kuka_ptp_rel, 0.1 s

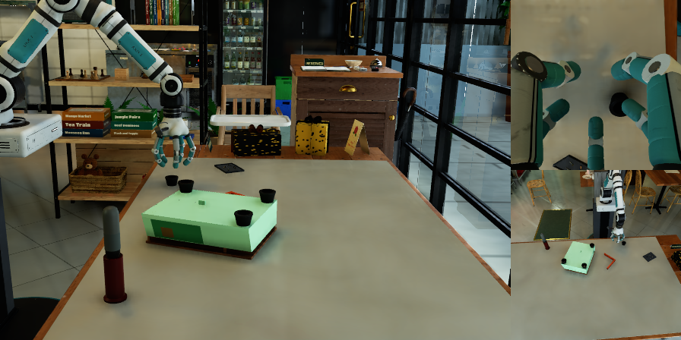R joints -7 30 106 0 44 -102, 576 64 110, 0 0 -100, -32 95 0, 61, tips 0 -38 146, 37 -12 146, 23 31 146, -23 31 146, -37 -12 146. Torso joints 634. Base. Camera 858 -1695 573, -1 96 -27, 100 1 2

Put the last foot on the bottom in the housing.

PTP_REL {A1 -2.39, A2 0.63, A3 0.38, A4 0.01, A5 -1.02, A6 2.38}
